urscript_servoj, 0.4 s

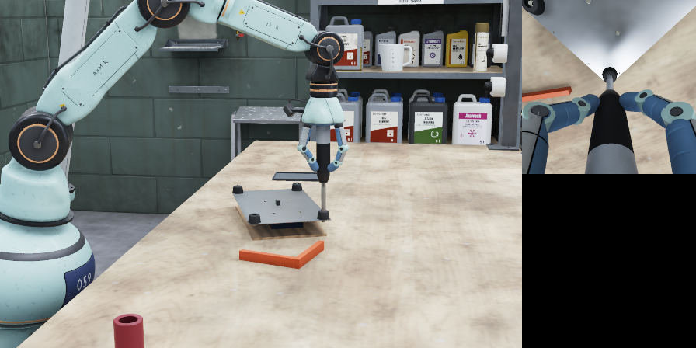R joints -19 27 75 -4 67 -13, 525 180 922, 0 -1 -100, 83 56 -1, 24, tips 0 -19 146, 19 10 146, -17 10 146. Torso joints 155. Base. Camera 680 -1401 1244, -18 96 -21, 98 18 -1
servoj([-0.3366, 0.4760, 1.3102, -0.0725, 1.1740, -0.2346])
rq_move(212)
set_thumb([0.000, -0.019, 0.146])
set_index([0.019, 0.010, 0.146])
set_middle([-0.017, 0.010, 0.146])
set_torso([0.155])
set_base([0.000, 0.000, 0.0000])

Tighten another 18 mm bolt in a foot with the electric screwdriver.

servoj([-0.3365, 0.4866, 1.3135, -0.0746, 1.1678, -0.2330])
rq_move(239)
set_thumb([0.000, 0.008, 0.129])
set_index([-0.017, -0.010, 0.118])
set_middle([0.017, -0.010, 0.118])
